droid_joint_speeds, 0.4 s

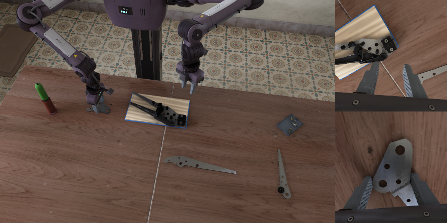R joints 90 33 -125 104 -55 -8 74, 407 -147 12, 0 0 -100, 100 -8 0, 62. L joints 132 60 -127 116 -81 17 105, 424 292 254, 0 0 -100, 59 81 0, 38. Torso joints 731. Base. Camera 1206 315 1170, -57 -8 -81, -15 99 1

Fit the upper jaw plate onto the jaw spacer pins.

[0.12, 0.08, 0.07, 0.15, -0.13, 0.05, 0.07, 0.53, 0.00, 0.01, 0.00, 0.01, 0.00, 0.00, 0.00, 0.65, 0.001, 0.000, 0.000, 0.000]
